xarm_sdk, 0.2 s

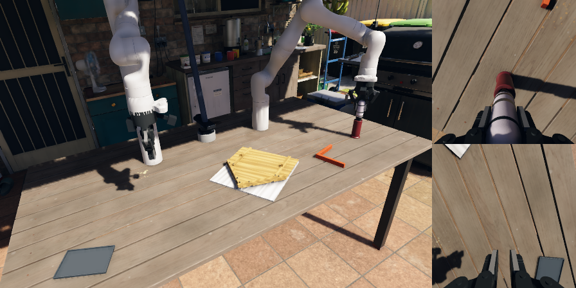R 439 -398 251, 0 0 -100, 94 -33 0, 14. L 450 651 171, 1 1 -100, -86 -50 -1, 32. Camera 1196 -536 641, -80 39 -46, 47 88 -7
right.set_servo_cartesian([438.9, -398.3, 250.6, -180.0, 0.1, 70.9])
right.set_gripper_position(141)
left.set_servo_cartesian([450.4, 651.2, 170.9, -179.1, 0.3, -59.8])
left.set_gripper_position(316)

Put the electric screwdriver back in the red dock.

right.set_servo_cartesian([438.9, -398.4, 250.6, -180.0, 0.1, 70.9])
left.set_servo_cartesian([451.0, 649.8, 167.9, -179.1, 0.2, -59.8])
left.set_gripper_position(0)
